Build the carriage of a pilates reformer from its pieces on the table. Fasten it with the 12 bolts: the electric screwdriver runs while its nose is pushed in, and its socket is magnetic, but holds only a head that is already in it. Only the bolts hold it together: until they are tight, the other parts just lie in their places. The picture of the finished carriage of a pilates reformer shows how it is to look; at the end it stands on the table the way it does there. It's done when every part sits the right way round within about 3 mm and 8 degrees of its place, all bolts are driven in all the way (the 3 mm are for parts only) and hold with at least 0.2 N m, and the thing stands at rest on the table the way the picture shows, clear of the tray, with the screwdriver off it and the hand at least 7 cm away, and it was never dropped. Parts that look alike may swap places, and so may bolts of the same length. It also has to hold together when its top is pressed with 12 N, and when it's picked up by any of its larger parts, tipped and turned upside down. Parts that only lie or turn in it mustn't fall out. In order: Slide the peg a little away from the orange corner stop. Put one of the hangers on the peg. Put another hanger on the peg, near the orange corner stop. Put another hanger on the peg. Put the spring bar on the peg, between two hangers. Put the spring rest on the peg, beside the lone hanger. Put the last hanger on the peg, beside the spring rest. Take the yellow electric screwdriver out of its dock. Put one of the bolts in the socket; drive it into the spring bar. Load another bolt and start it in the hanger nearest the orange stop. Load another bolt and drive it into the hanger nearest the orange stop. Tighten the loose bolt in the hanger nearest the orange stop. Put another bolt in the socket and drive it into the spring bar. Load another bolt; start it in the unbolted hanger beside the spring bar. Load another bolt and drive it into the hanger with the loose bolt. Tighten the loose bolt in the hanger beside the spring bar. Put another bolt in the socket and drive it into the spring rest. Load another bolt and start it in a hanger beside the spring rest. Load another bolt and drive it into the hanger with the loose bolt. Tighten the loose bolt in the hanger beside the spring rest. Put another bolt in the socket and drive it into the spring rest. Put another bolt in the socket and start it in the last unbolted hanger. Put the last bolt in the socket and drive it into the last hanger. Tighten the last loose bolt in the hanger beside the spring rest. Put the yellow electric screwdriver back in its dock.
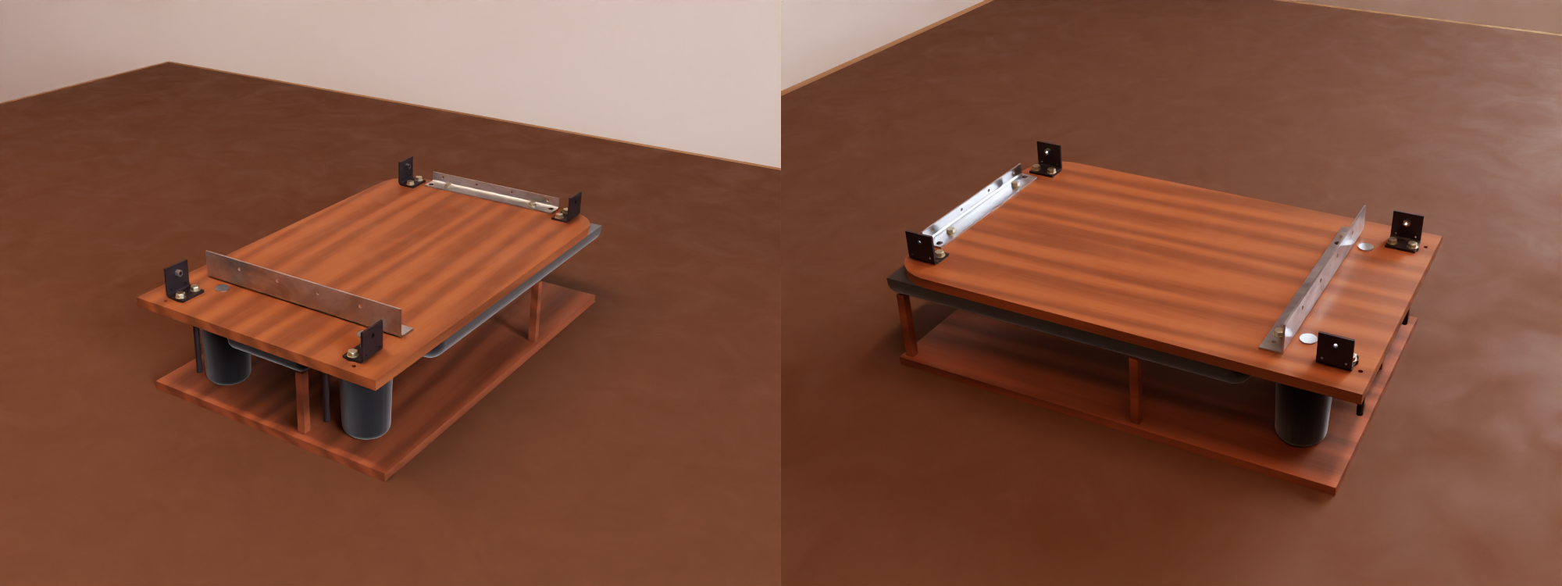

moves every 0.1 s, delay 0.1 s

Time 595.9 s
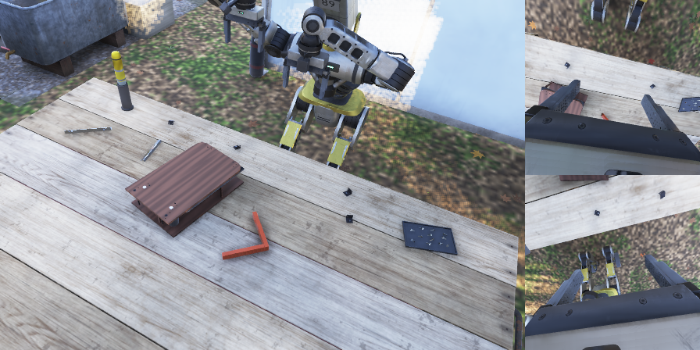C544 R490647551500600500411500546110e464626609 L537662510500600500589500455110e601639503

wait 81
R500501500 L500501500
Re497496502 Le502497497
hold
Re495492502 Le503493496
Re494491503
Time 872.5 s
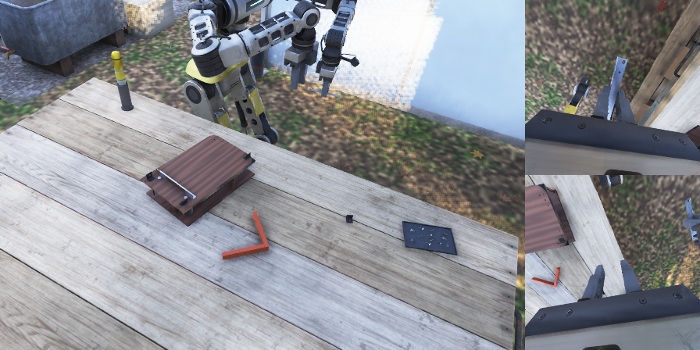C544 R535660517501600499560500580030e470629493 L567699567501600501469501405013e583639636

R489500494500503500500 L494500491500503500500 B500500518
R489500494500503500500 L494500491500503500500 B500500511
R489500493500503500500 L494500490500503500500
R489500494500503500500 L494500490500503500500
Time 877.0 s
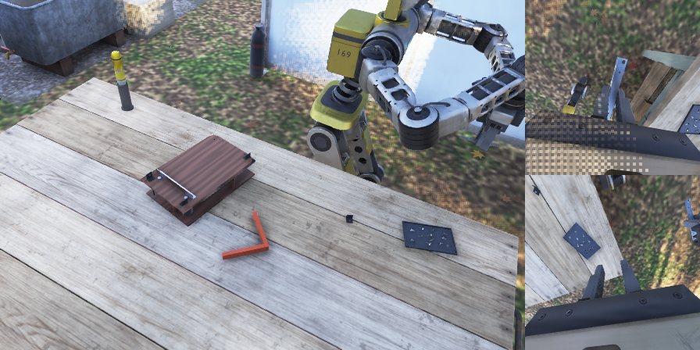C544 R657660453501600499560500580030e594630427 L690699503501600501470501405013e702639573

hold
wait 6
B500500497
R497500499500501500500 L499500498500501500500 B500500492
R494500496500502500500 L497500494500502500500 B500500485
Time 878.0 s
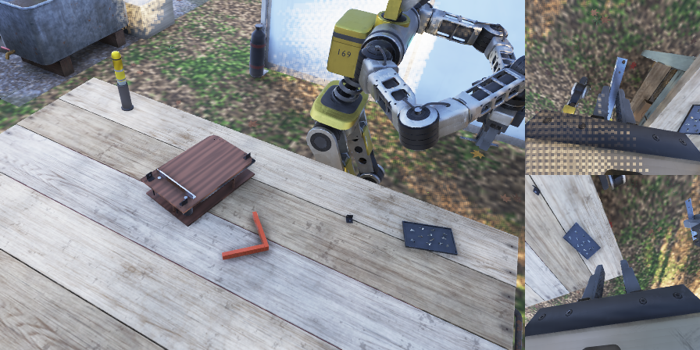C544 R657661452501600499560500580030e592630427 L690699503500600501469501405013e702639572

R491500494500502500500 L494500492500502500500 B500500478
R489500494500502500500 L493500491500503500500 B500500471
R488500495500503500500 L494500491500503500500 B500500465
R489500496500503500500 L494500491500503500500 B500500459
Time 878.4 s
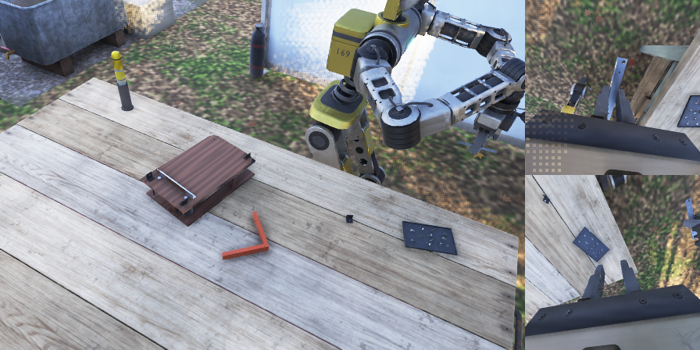C544 R645661446501600499569500573030e576630428 L683699492500600501458501409013e701639559

R489500496500503500500 L493500492500503500500 B500500453
R489500496500503500500 L493500492500503500500 B500500448
R489500497500503500500 L493499493 B500500443
R490500498500502500500 L493499494499502500500 B500500438
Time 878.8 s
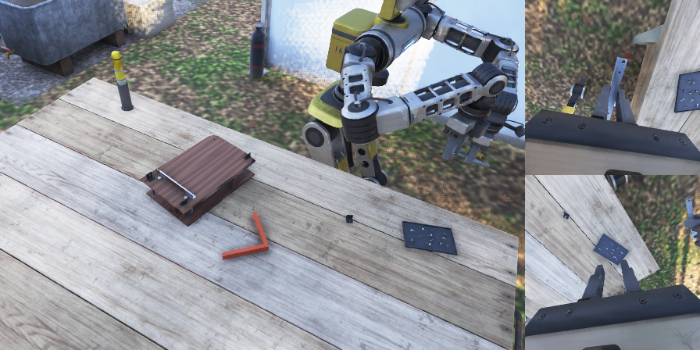C544 R623661439501600499581500558030e551630434 L669699477501600502442502419013e697640539

R491500498500502500500 L493500495499503500500 B500500433
R491500499500502500500 L493500495 B500500429
R491500500500502500500 L494500496500502499500 B500500426
R493500500500502500500 L495500497 B500500423
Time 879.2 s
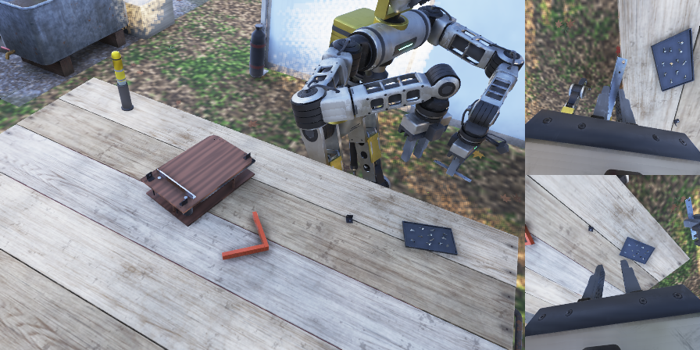C544 R594661436501600498593500537030e522630448 L648699462501600501424501435013e688639517

R494500500 L495500498500501500500 B500500420
R495500501500501500500 L495500498500501500500 B500500419
R496500501 L496500499500501500500 B500500418
R497500501501501500500 L498499499500501500500 B500500417
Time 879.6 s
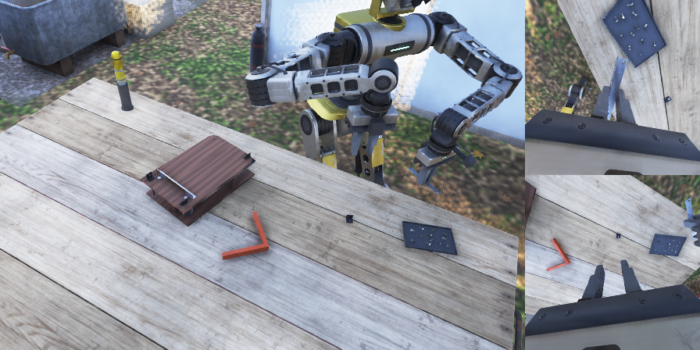C544 R562661441501600498599499511030e496631472 L621699452502600501410502457013e673639494

R498500501 L498499500 B500500416
B500500417
L500500500 B500500418
B500500419
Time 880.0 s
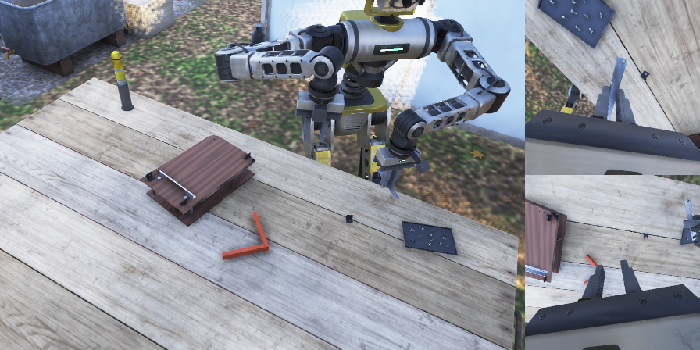C544 R533661454501600499599499485030e478631500 L593699449502600500402502482013e655639477

R502500499 L502500500 B500500421
R503500498500499501500 L503500500 B500500424
R504500497 L505500499500499501500 B500500428
R504499496500499500500 L505500498500498501500 B500500431
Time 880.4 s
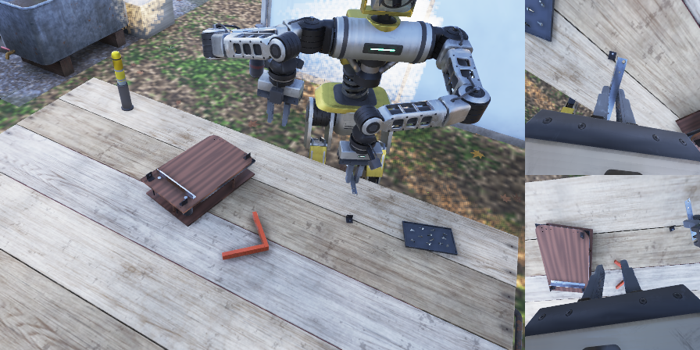C544 R512661471500600499593500463030e469631528 L569699452502600500400502506013e636639465

R504499495500499500500 L505500498500498500500 B500500435
R504500495500498500500 L506500498 B500500440
R505500494500498500500 L507500498500498500500 B500500445
R506500493500498500500 L508500497 B500500450
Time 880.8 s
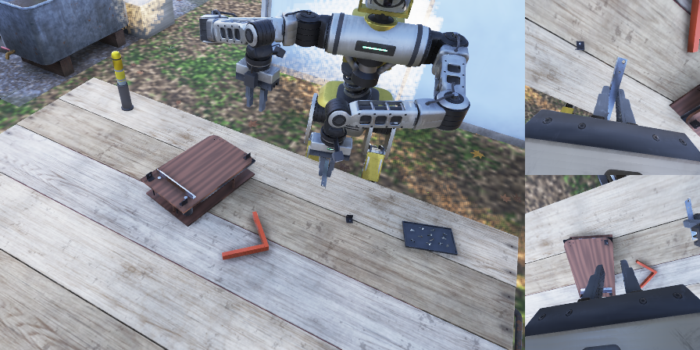C544 R498660487500600499585500447030e466631549 L551699458501600500403502523013e621639458

R505500492500498500500 L508500496500498500500 B500500455
R505500492500498500500 L508500496500497500500 B500500461
R506500491500497500500 L508500496500497500500 B500500468
R506500490500497500500 L509500494500497500500 B500500475
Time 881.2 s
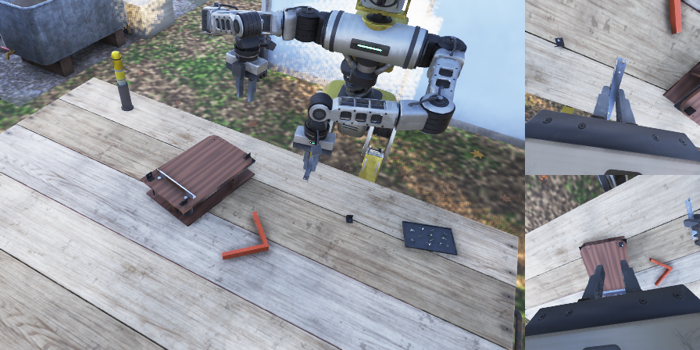C544 R492660497499600499579500439030e466631560 L542699463501600499405501532013e612639454

R506500489500497500500 L509500494500497500500 B500500481
R506500489500497500500 L509500494500497500500 B500500487
R506500489500497500500 L510500494500497500500
R506500489500497500500 L510500495500497500500
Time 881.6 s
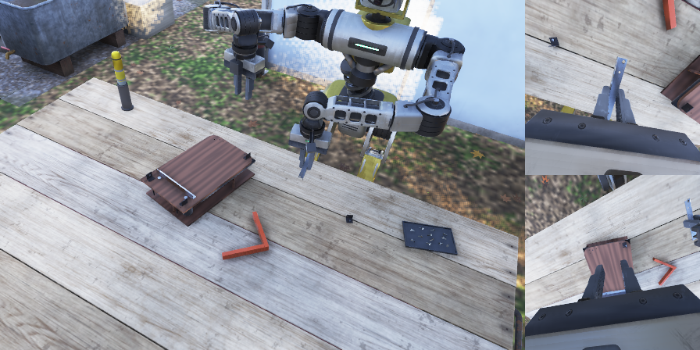C544 R492660497500600499579500439030e467630560 L541699464501600499405501532013e612639452

R505500491 L508500495
R503500495500499500500 L505500497500499500500
hold
hold
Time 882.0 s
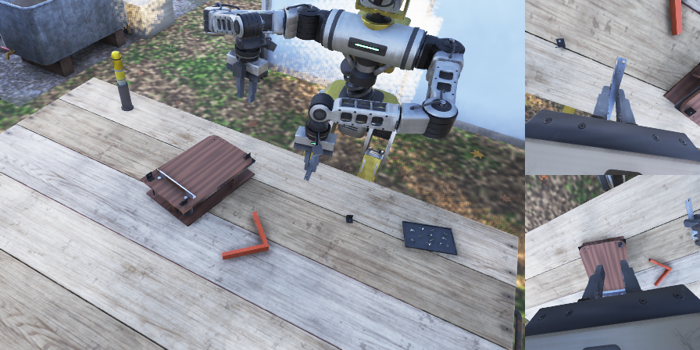C544 R494661494500600499581500441030e467630557 L545699462501600499404501530013e615639451

R500500500
R501500499
hold
R500500500500499500500
R500500500500500500500
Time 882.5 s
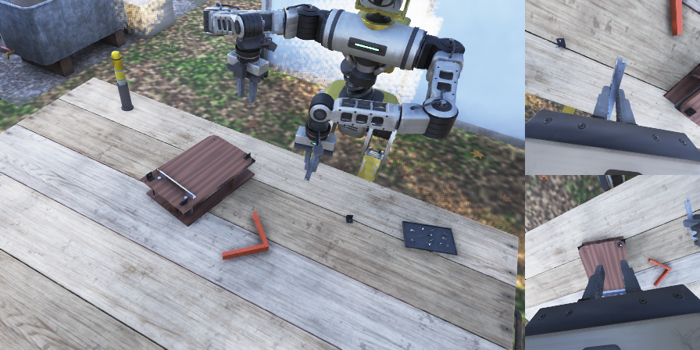C544 R494660494500600499581500441030e467630557 L545699462501600499404501530013e615639451

hold
hold
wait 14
R504501498498499497500 L501499499502496502500
R509504495494497494503e499497509 L502497499505490505500
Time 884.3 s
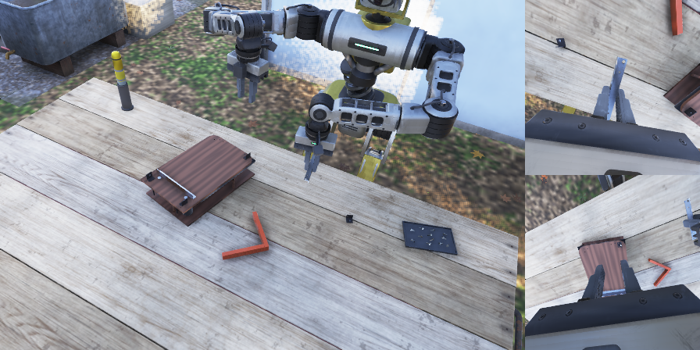C544 R494661494500600499581499441030e467631557 L544699462501600499404501529013e616640451

R516507492490496491500 L502496498510484509500
R521509490487495488493 L502494497513478511500
R524510488485493486500 L503493496516476511500
R525509488484493486493 L503491496518476510500
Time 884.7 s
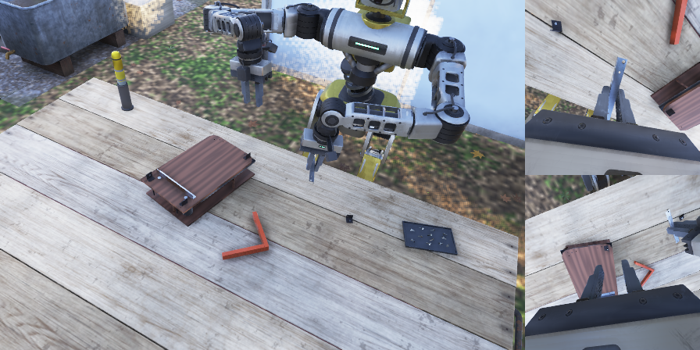C544 R502664490516597483583478449026e467633564 L546697461485598513401485501013e627644448

R525509489484494486500 L504492496519477509500
R524509489484494486500 L504492496520477508500
R523508489484494487500 L504491496521478507500
R522507490483495487497 L504491496522479506500
